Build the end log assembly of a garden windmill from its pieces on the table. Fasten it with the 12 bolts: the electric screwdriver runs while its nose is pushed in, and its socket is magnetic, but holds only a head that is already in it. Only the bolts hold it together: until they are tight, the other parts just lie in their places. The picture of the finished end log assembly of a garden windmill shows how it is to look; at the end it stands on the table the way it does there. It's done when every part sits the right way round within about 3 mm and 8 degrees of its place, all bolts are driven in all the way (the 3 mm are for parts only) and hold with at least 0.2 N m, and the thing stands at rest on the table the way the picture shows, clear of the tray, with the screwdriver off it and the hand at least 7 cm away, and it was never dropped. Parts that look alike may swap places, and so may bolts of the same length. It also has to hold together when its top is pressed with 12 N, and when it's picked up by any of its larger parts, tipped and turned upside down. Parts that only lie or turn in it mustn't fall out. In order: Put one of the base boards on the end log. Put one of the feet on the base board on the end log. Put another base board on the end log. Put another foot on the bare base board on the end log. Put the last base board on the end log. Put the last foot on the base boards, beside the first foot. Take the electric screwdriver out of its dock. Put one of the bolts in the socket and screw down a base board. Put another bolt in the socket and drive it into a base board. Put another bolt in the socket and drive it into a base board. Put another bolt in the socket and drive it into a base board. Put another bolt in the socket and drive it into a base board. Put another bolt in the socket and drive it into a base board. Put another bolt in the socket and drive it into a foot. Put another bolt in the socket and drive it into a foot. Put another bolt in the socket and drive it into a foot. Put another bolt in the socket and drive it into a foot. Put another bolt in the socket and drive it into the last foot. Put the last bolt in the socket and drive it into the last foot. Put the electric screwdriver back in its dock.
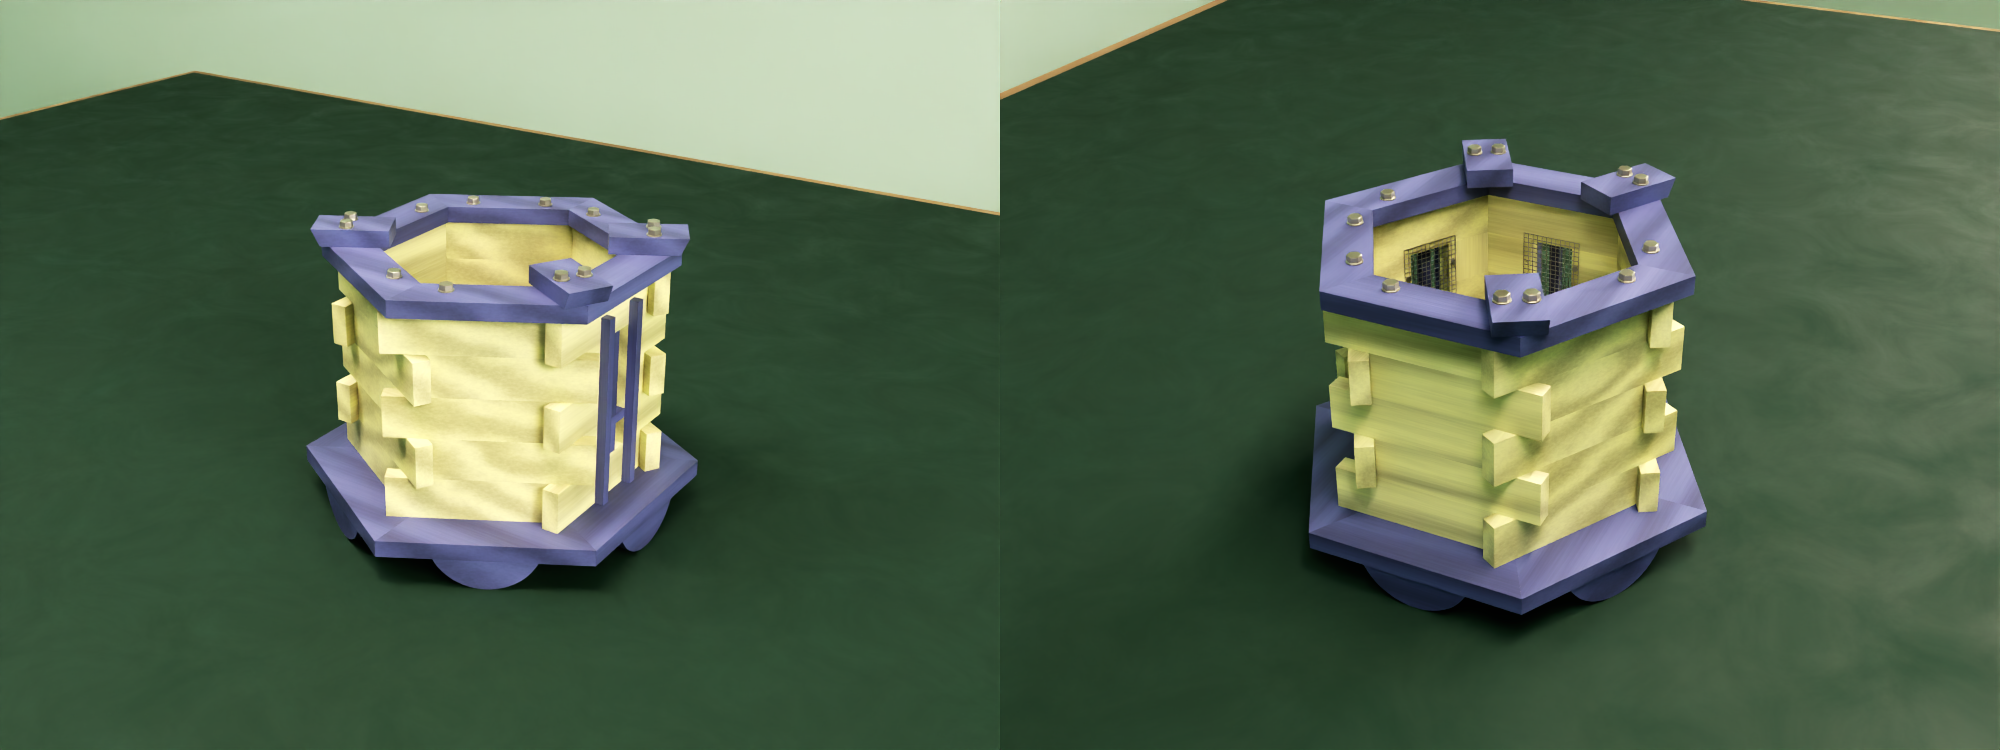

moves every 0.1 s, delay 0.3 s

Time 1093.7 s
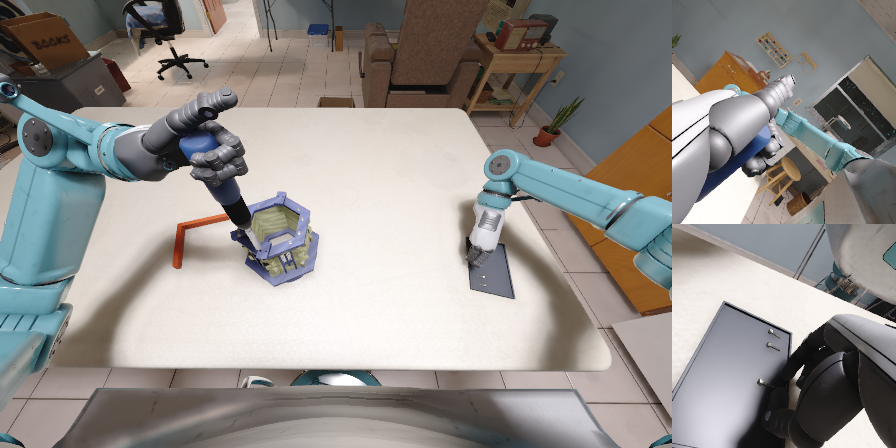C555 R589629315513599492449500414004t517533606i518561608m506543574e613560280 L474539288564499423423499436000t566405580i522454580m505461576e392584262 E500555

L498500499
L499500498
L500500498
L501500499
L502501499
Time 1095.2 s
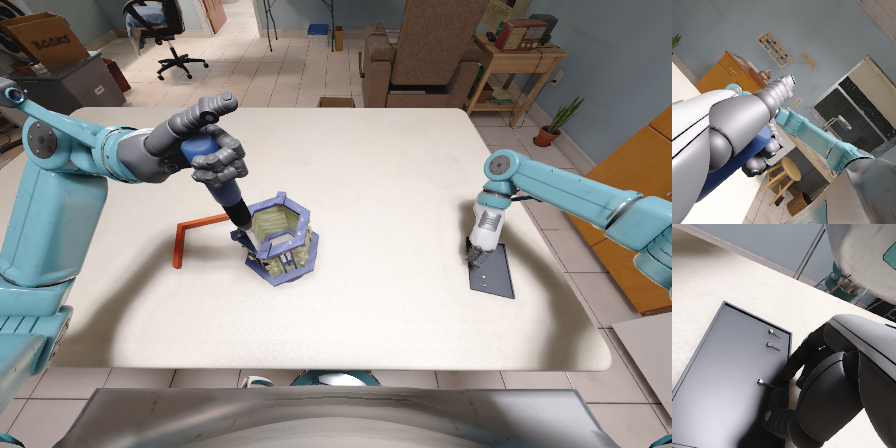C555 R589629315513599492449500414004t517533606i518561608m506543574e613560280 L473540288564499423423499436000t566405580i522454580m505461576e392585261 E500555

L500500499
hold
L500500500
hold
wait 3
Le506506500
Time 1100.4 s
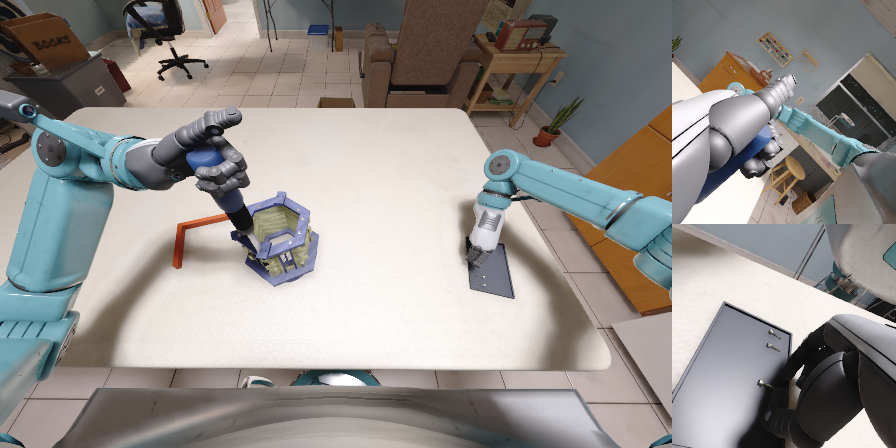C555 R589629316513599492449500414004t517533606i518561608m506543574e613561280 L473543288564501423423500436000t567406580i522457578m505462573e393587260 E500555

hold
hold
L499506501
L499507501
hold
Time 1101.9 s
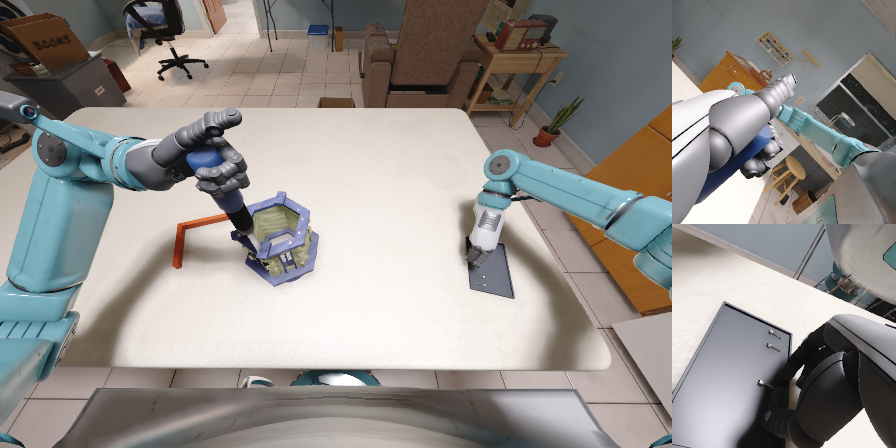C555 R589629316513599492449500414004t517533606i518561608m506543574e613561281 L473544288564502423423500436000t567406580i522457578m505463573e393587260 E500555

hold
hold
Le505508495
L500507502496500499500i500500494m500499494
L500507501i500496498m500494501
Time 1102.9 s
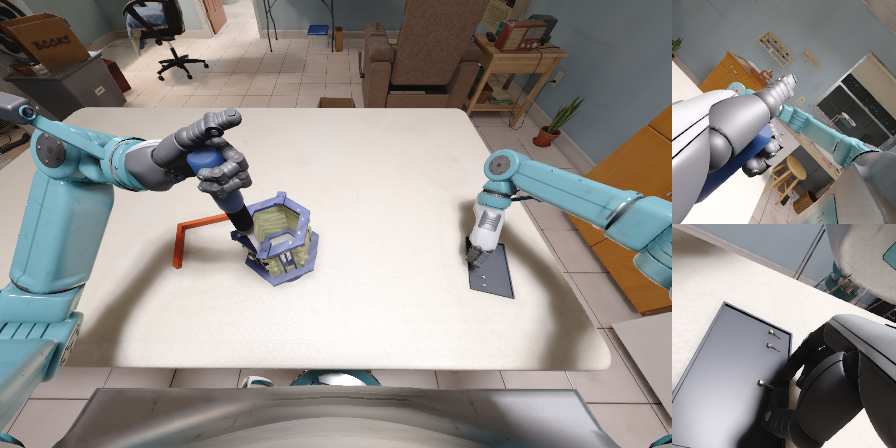C555 R589629316513599492449500414004t517533606i518561608m506543574e613561281 L473544288564502423423500436000t567406580i522454581m505459577e394588260 E500555

Lt498499500i500501498m500500498
L500506501i500501497m500501497
Li500502496m500502496
Li500502495m500502495
Lm500502495
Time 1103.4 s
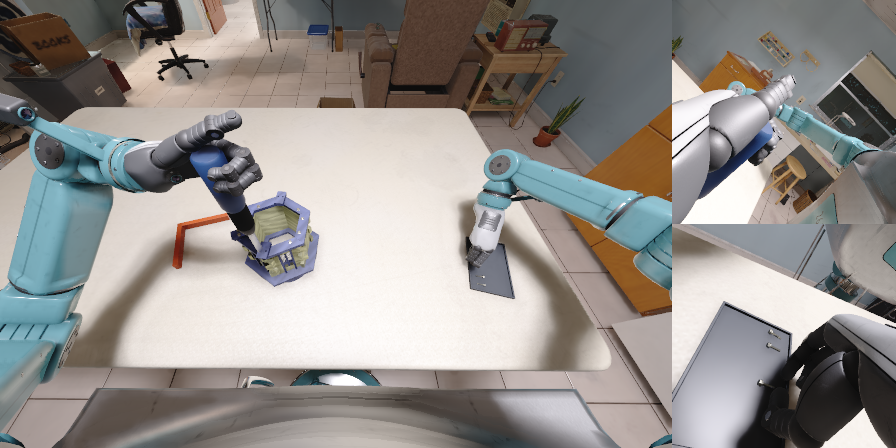C555 R589629316513599492449500414004t517533606i518561608m506543574e613560280 L473544287564502423423500436000t566405580i522446584m505447584e394588259 E500555

L501507501i500502495m500502494
Li500502495
L500506501m500502494
Li500502495
Lm500502494
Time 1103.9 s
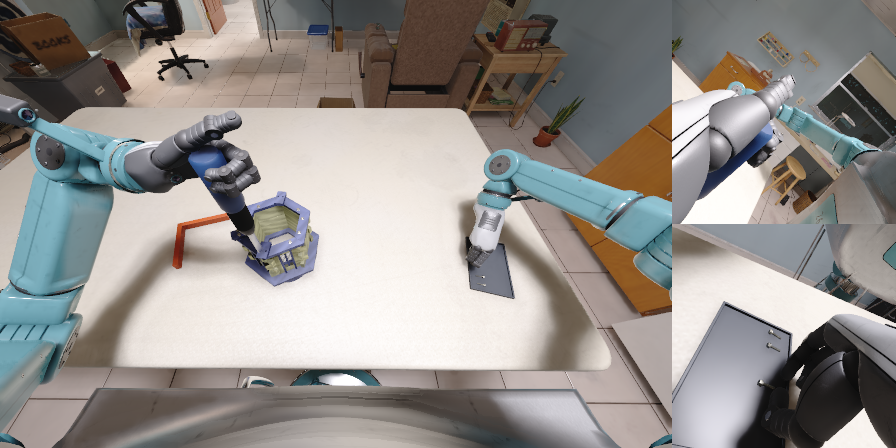C555 R589629316513599492449500414004t517533606i518561608m506543574e613560281 L473544287564502423423500436000t566406580i522448583m505450582e394588259 E500555

Li500502495
hold
Li500502495
Lm500501494
hold
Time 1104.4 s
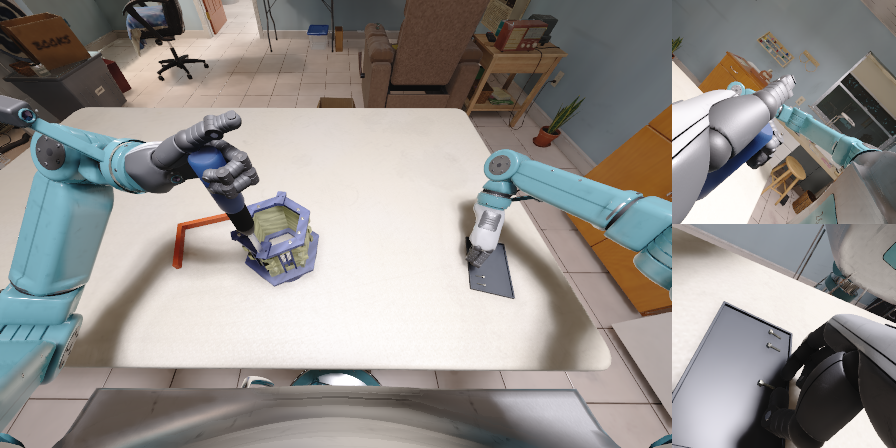C555 R589629316513599492449500414004t517533606i518561608m506543574e613561281 L473544287564502423423500436000t566406580i522450582m505452581e394588259 E500555

hold
Lm500501494
hold
L500504501
L500500501
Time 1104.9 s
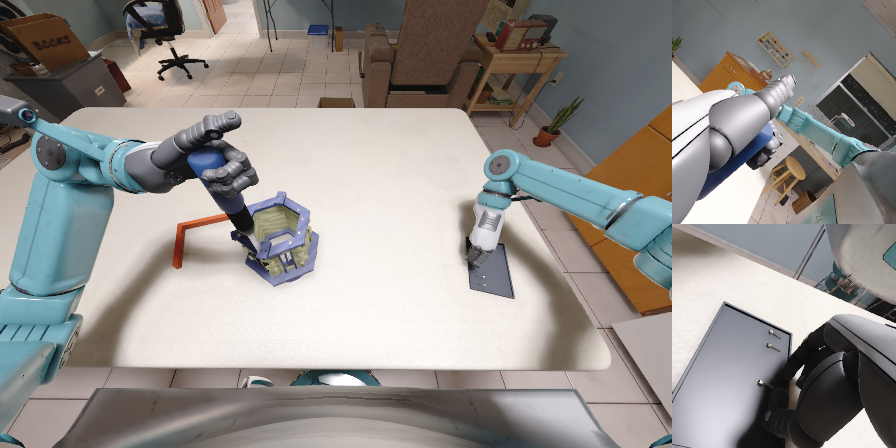C555 R589629316513599492449500414004t517533606i518561608m506543574e613561281 L473544287564501423423500436000t566406580i522451582m505452581e394588259 E500555

L503498507494500501500
L508498516490500504500i500501495
L513499524485500507500m500501494
L517501529483500509500m500501495
L518502530483500509500i500501495
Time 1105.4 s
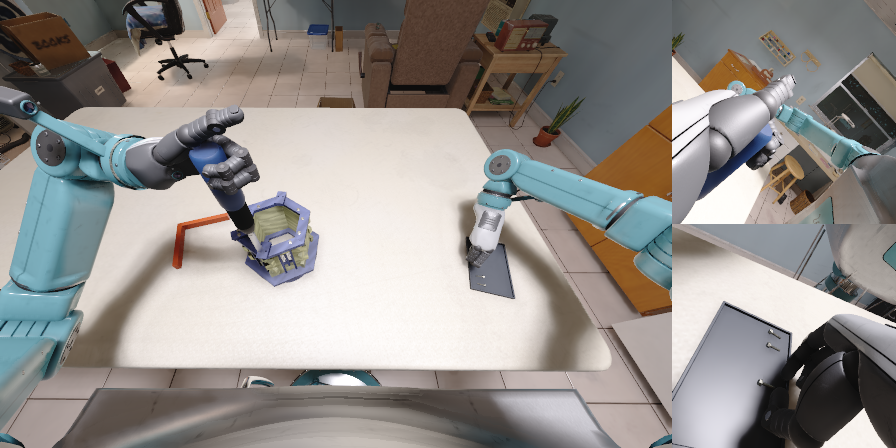C555 R589629315513599492449500414004t517533606i518561608m506543574e613560280 L475542290564498423423494436000t566406580i522451581m505453581e394587262 E500555

L518504530483500510500
L513504523487499508500
L506501511493499504500
L502497503
L500492500501499500500
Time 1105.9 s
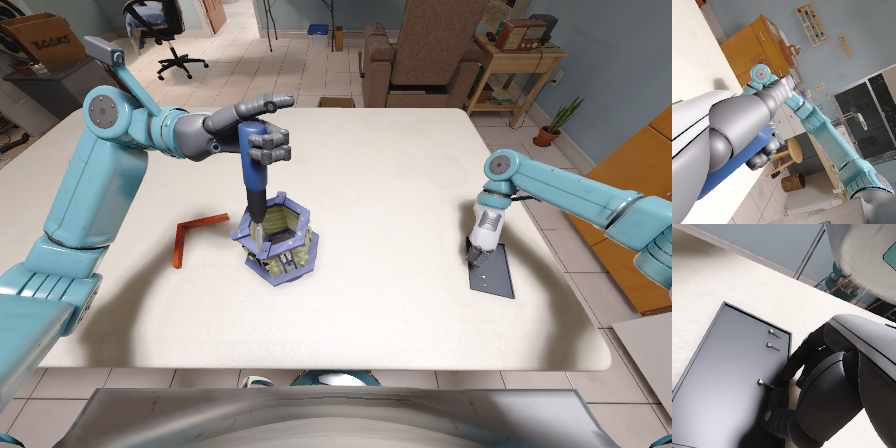C555 R589629316513599492449500414004t517533606i518561608m506543574e613560280 L483543305565487425426465443000t566405580i522452581m505453581e399580275 E500555

L498488496505499498500
L496487491511500494500
L494488488515500492500
L493488487516500491500
L492489487514499494500
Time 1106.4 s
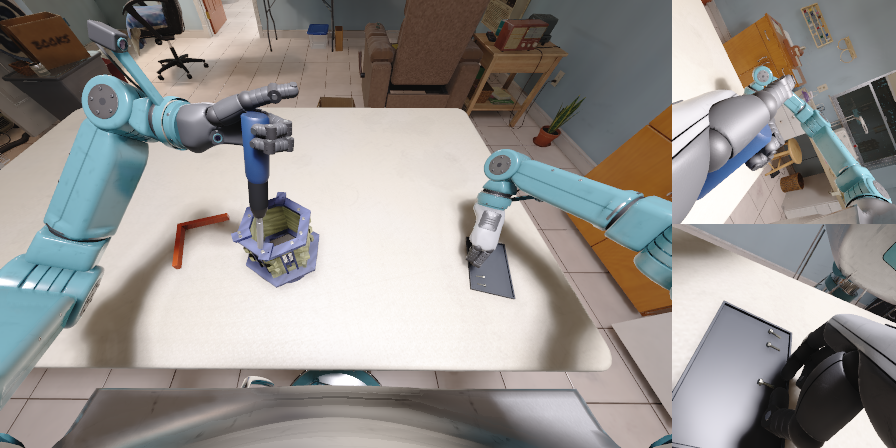C555 R589629315513599492449500414004t517533606i518561608m506543574e613560280 L482539303565488425425471440000t566405580i522452581m505453580e399580275 E500555

L492489487511496497500
L494492491507495499500
L497497496
hold
hold
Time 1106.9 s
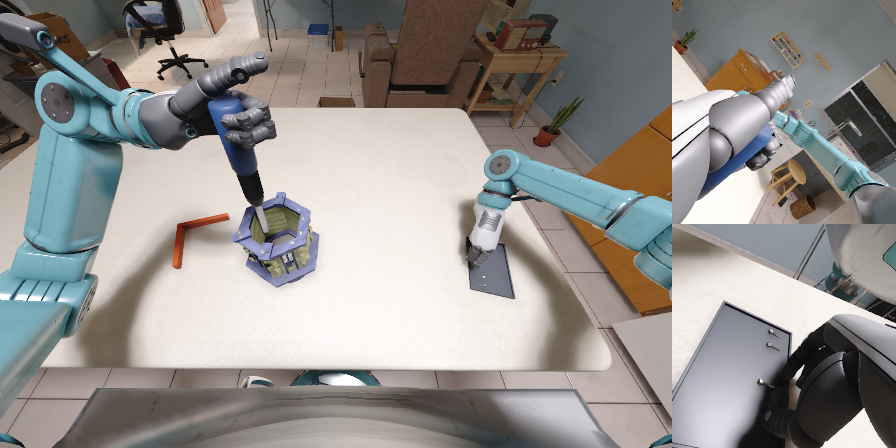C555 R589629315513599492449500414004t517533606i518561608m506543574e613560280 L479534297568499427427492432000t566405580i522452581m505453580e397582271 E500555

hold
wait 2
L500499500
L500499500501500501500
hold
hold
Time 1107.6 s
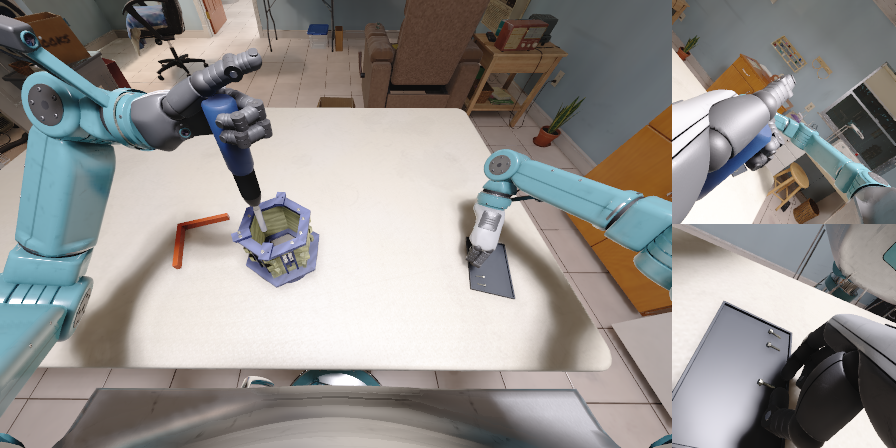C555 R589629315513599492449500414004t517533606i518561608m506543574e613560280 L479534297568499427427492432000t566405580i522452581m505453580e397582271 E500555

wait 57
R502500499
R504500497
R505501497
R504501497
R503501498
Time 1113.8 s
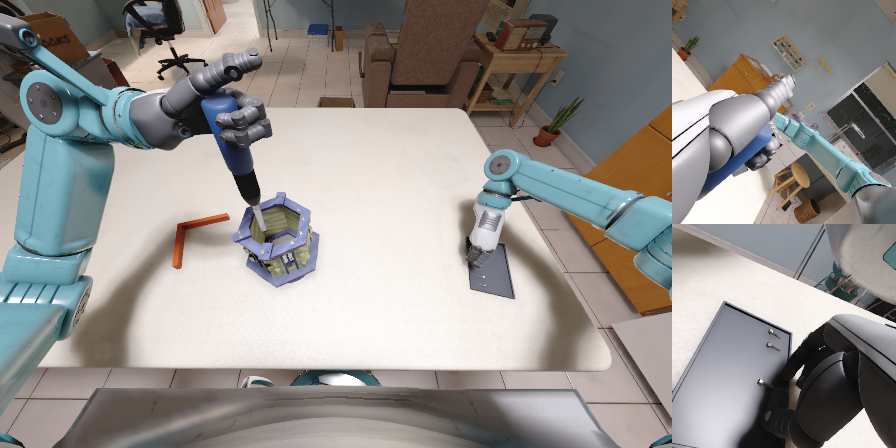C555 R589629315513599492449500414004t517533606i518561608m506543574e614560280 L479534297568499427427492432000t566405580i522452581m505453580e397582271 E500555

hold
R501503500
R500505500
R500505499
R500504500
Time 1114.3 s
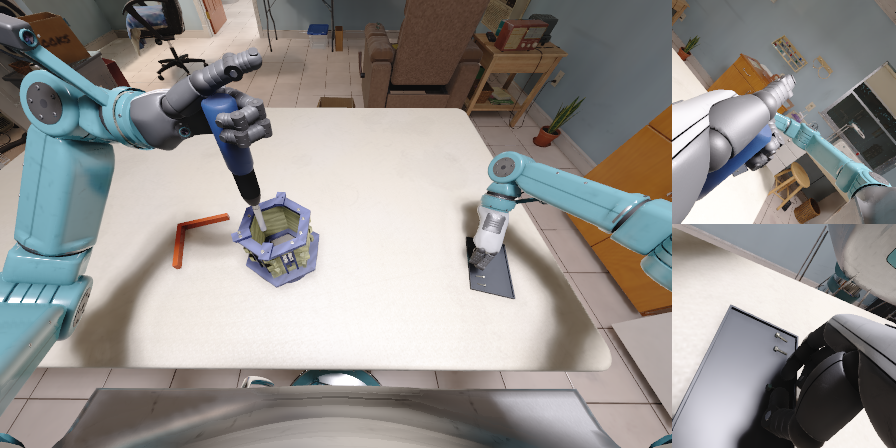C555 R591629314513599492449500414004t517533606i518561608m506543574e615560279 L479534297568499427427492432000t566405580i522452581m505453580e397582271 E500555

R500503500
hold
hold
hold
hold
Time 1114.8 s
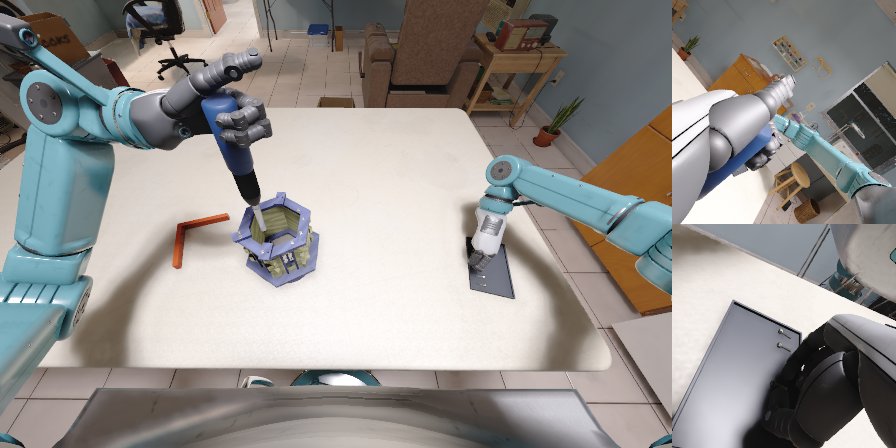C555 R591631314513599492449500414004t517533606i518561608m506543574e614561279 L479534297568499427427492432000t566405580i522452581m505453580e396582271 E500555

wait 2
R501501500
hold
R500501500
R499501500
hold
R500501500t500502499i500498499m500500499
Rt500504499i500496499m500500497
Rt501506498i501495498
Rm500500497
R500501500i501497499m500500497
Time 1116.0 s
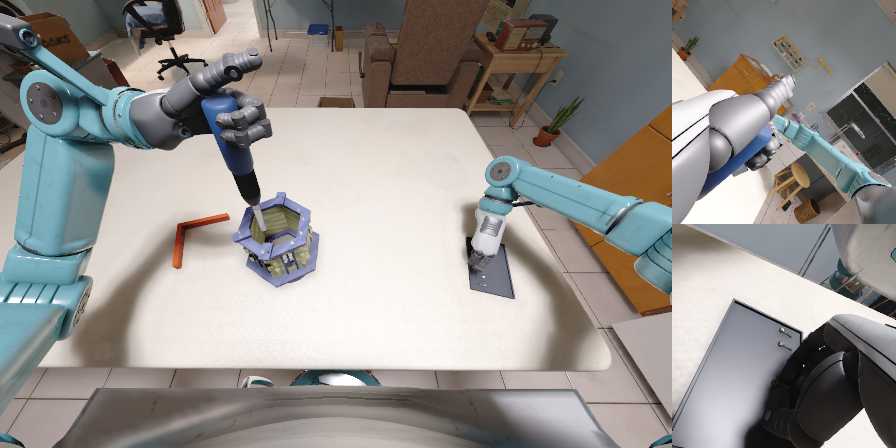C555 R591632314513599492449500414004t517533606i518561607m506543574e614562279 L479534297568499427427492432000t566405580i522452581m505453580e397582271 E500555

Rt500502500m500500497
Ri500498500m500500497
Rt500502500i500498500m500500497
Rt500502500i500498500m500500497
Rt500502500i500498500m500500497
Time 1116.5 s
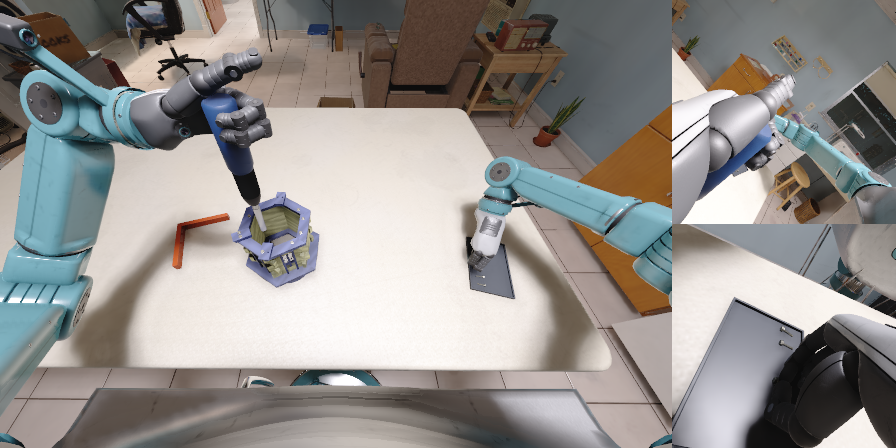C555 R591632314513599492449500414000t518540604i520555605m506543569e614562279 L479534297568499427427492432000t566405580i522452581m505453580e397582271 E500555

Rt500502500i500498500m500500497
Rt500503499m500501498
Rt500499501i500501501
Rt499498501i499502501m500501503
Rm500500505
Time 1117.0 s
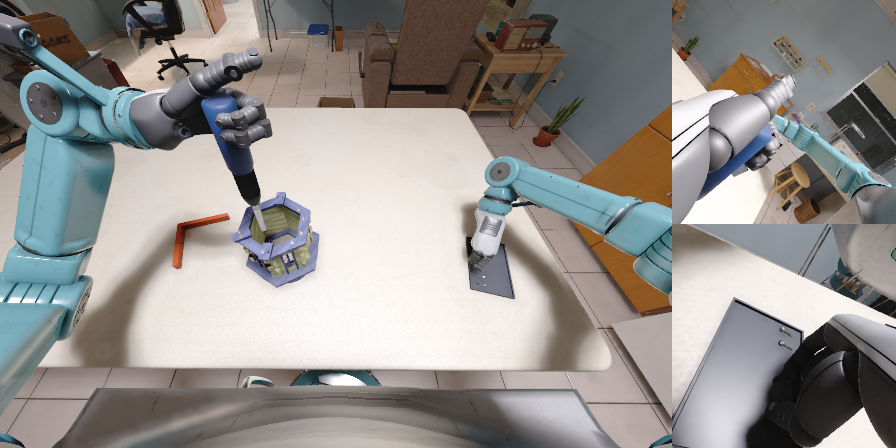C555 R591632314513599492449500414000t518540605i519554606m506543564e614562279 L479534297568499427427492432000t566405580i522452581m505453580e397582271 E500555

Rm500499507
Rt500498501
Rm500500504
Rt500500501i500500501
Rt500502500i500498500m500501500
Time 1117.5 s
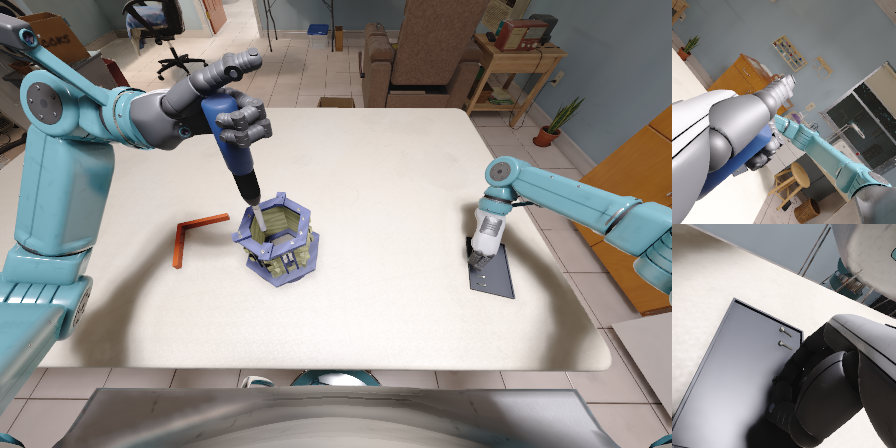C555 R591632314513599492449500414000t518539605i519555607m506543569e614562279 L479534297568499427427492432000t566405580i522452581m505453580e397582271 E500555

Rt500503499i500497499m500500497
hold
Rm500500497
Rt500502499i500498499m500500497
Rm500500497
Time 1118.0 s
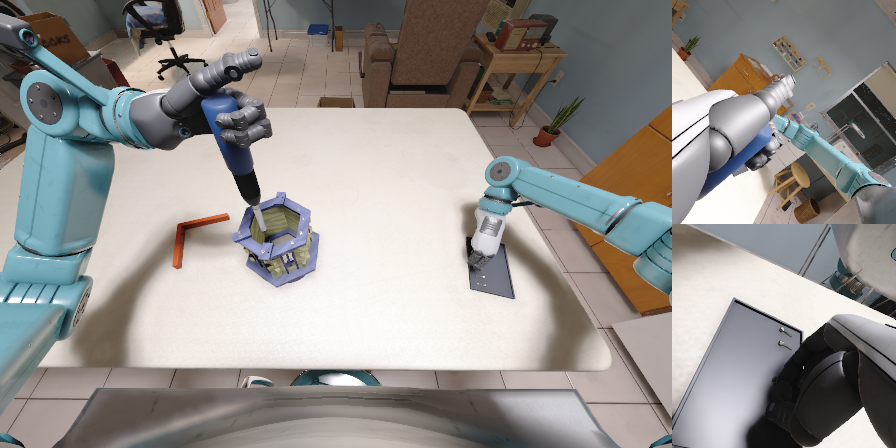C555 R591632314513599492449500414000t518540605i519554607m506544570e614562279 L479534297568499427427492432000t566405580i522452581m505453580e397582271 E500555

Rm500500497
Rm500500497
Re497518493
Rm500501498
hold
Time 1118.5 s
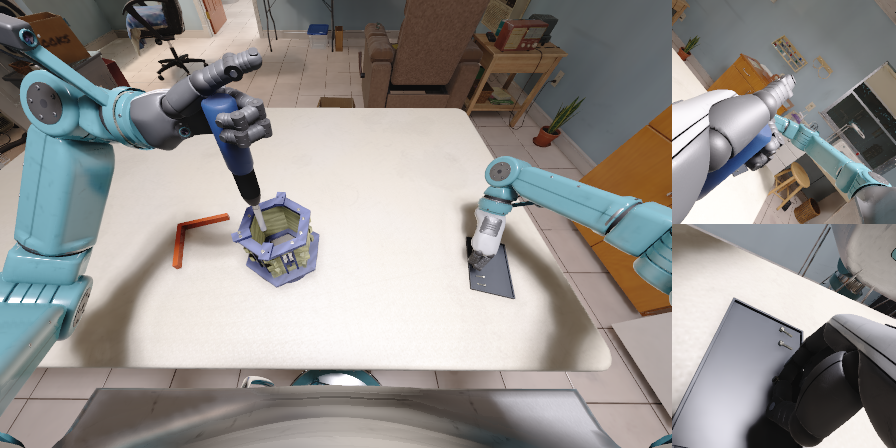C555 R591632314513599492449500414000t518541605i519554607m506544565e614562279 L479534297568499427427492432000t566405580i522452581m505453580e397582271 E500555

hold
hold
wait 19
R500500500 L502498500
R500498500 L506494501
R500494499 L513489503501501500500
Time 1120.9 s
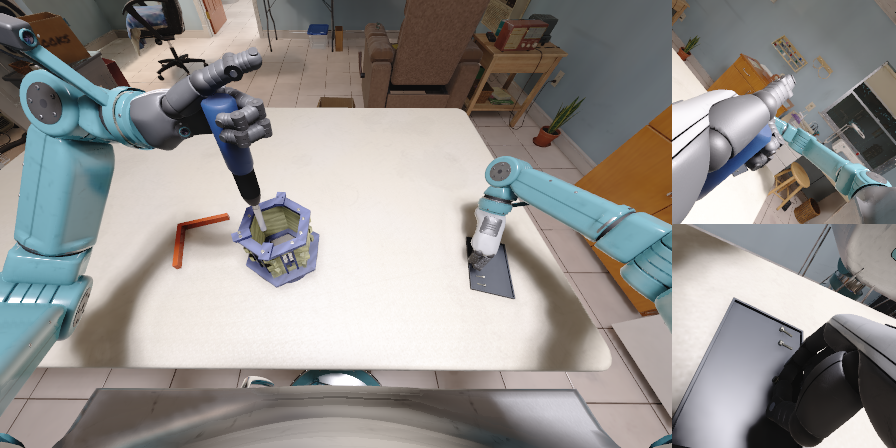C555 R591632314513599492449500414000t518541605i519554607m506545563e613566278 L479534297568499427427492432000t566405580i522452581m505453580e397582271 E500555

R500490499500501500500 L520483504i500501496
R498487500498504498500 L527477505501501500500
R495486501496508496500e498491507 L532472505501501499500
R492486502493513494500i501497499 L535472506501501499500
R490487503490519491500 L537475506501501499500
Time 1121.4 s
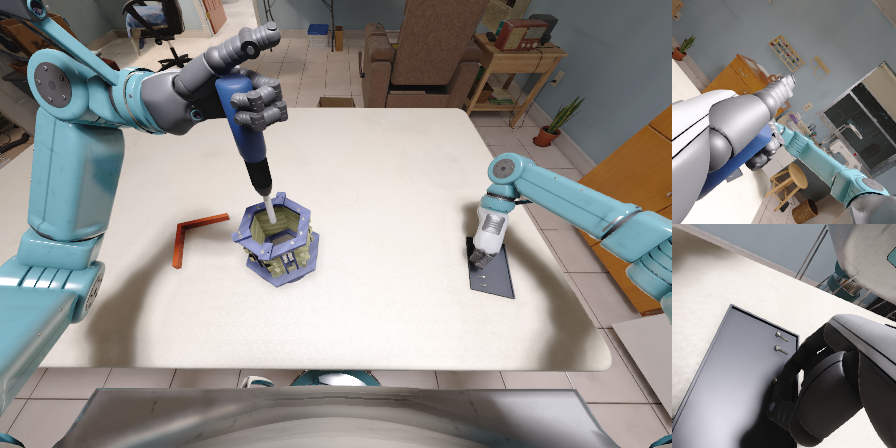C555 R590628314514599491447500415000t518541605i519554607m506545563e614565277 L487527299567500426426493433000t566405580i522452581m505453580e402578280 E500555

R488489503488523489500e489494515 L540481507501501499500
R487490504487524489500 L542487508501501499500
R488491504486525490500t501503499 L541493508502501499500
R488492502484526491500 L537498507
R489491503483526493500 L530500506
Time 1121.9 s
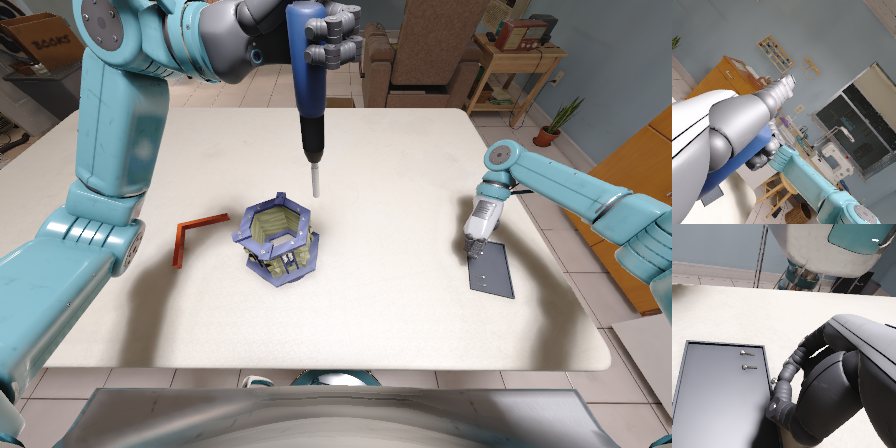C555 R585622315523591467421497439000t518540605i520553607m506545563e609562284 L507516303564499423423496436000t566405580i522452581m505453580e418570294 E500555

R490490504483525494500 L520500504
R490491504483525495500 L511500502501500500500
R490491502483525497500 L504500501
R491491502482526500500
R492491501482526501500e504504496
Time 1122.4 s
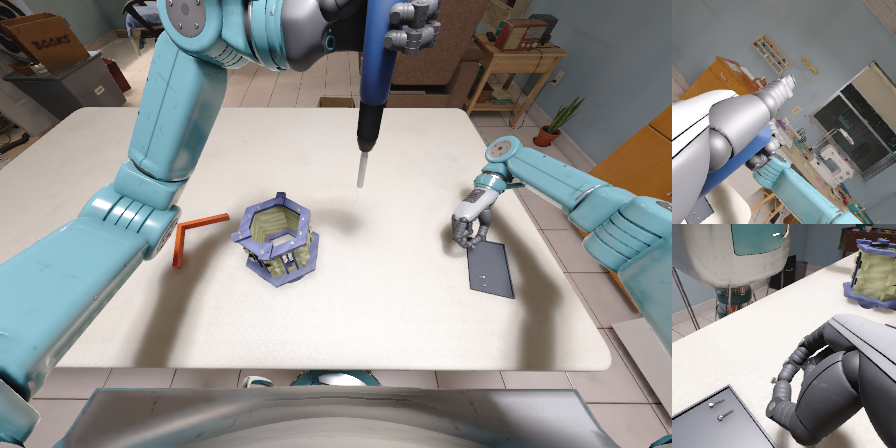C555 R579616315510573432402497482000t518541605i520554607m506545563e602564288 L521515305563499423423497437000t566405580i522452581m505453580e428567298 E500555

R492492501482525503500
R492492500483525504500
R492492500483526506500
R492491500484526508500
R492492500485526509500
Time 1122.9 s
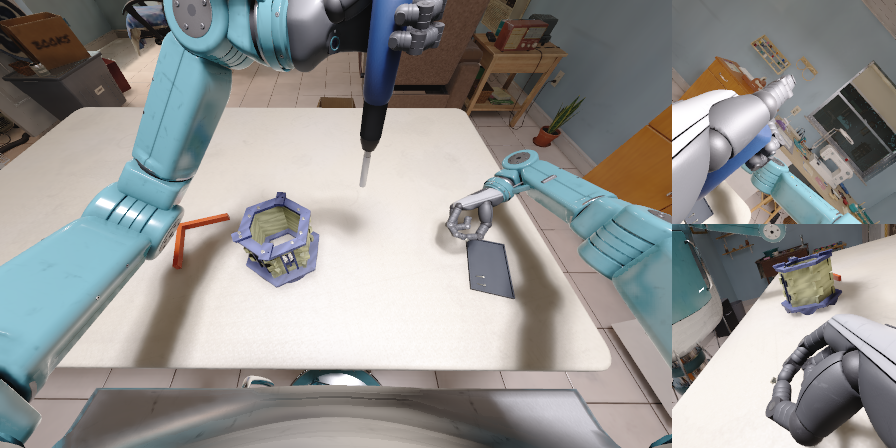C555 R573611315476550417403496525000t518541605i520554607m506545563e603566286 L521516305563499423423497437000t566405580i522452581m505453580e428568298 E500555

R492492498485526511500e524515461
R491492497486526513500e521520455
R490492497487526513500e517521451
R489490497489526514500e513520449
R487488497491526515500e507520448
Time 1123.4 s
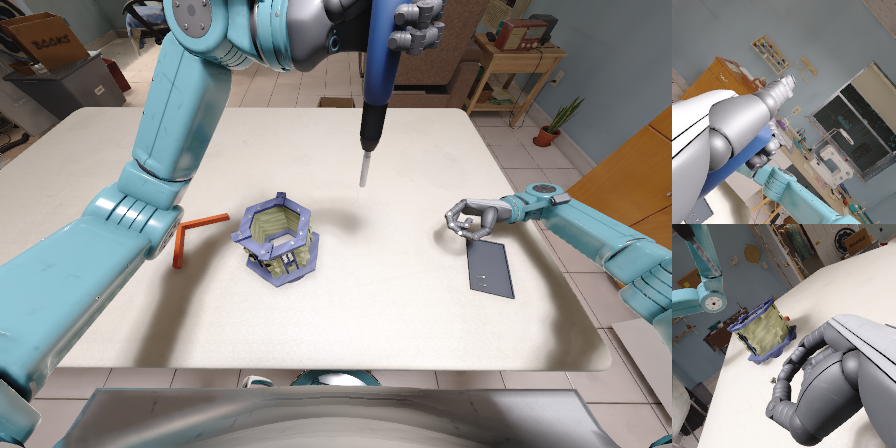C555 R566605315429516431430496571000t518541605i520553607m506545563e616575266 L521516305563499423423497437000t566405580i522452581m505454580e428568298 E500555

R483486497492523514500e501520451
R478484497494519512500e495520457
R471483498496514509500e488522467 L500499500
R463484500497509506500e481524478
R456488501499505503500e474527489
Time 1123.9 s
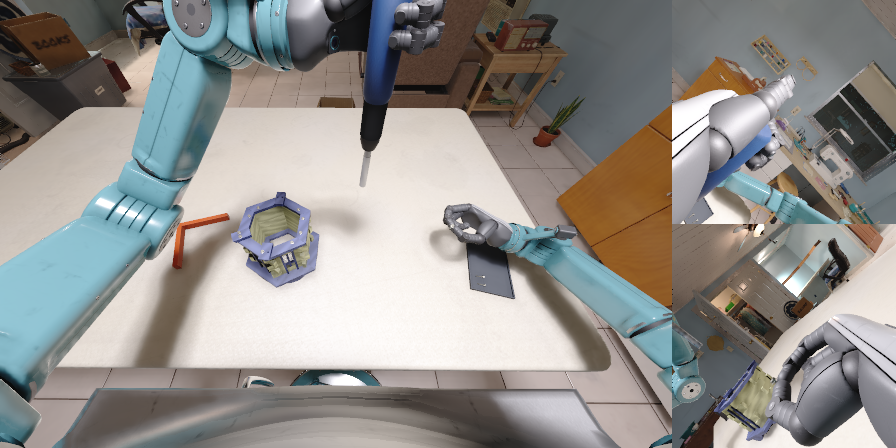C555 R558598315408489463463497593000t518541605i520553607m506545563e620583246 L521516305563499423423497437000t566405580i522453581m505454580e428567298 E500555

R450493502e469527497
R446496503
R445497502
R449498501
R455499501
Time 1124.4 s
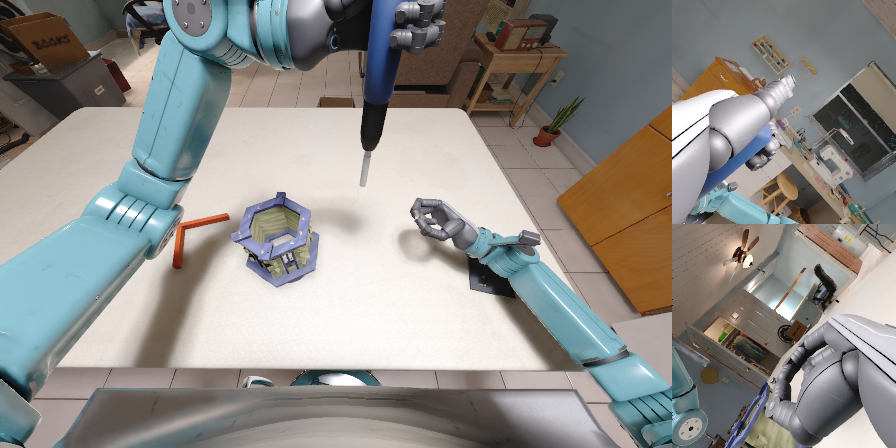C555 R533591316405481475475498597000t518541605i520553607m506545563e606598237 L521515305563499423423497437000t566405580i522453581m505454580e428567298 E500555

R464500501
R475501500
R486502500
R494501500
hold
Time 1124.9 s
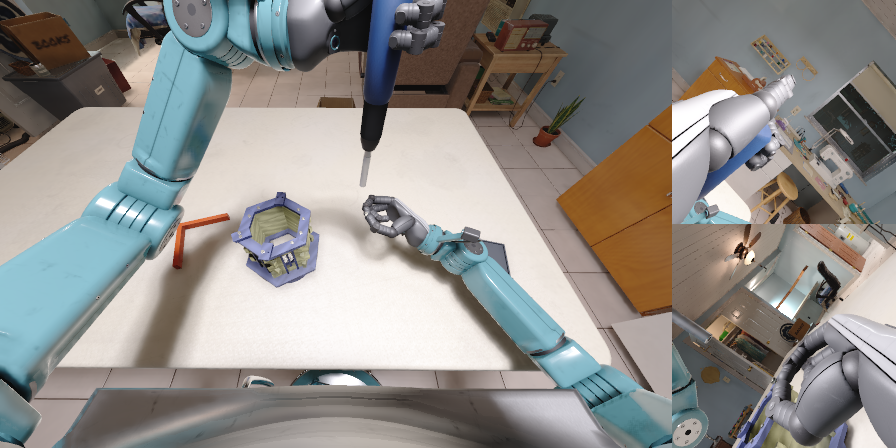C555 R512591317405481475475498597000t518541605i520553607m506545563e597603242 L521516305563499423423497437000t566405580i522453581m505454580e429567298 E500555

hold
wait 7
Rt501503499
hold
hold
Ri500497499
